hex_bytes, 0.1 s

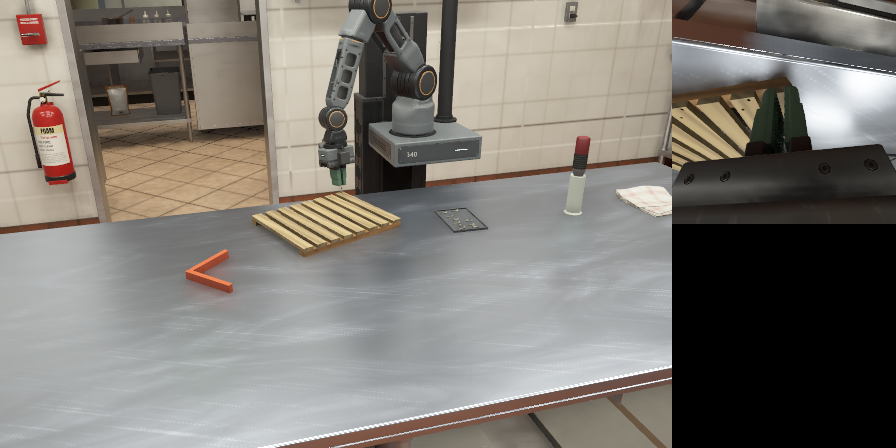R -5 582 1678, 7 99 -12, 82 1 57, 6. Base. Camera 638, -1 40 92, 100 2 0

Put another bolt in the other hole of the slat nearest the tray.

80580181A800800800FFA800800800
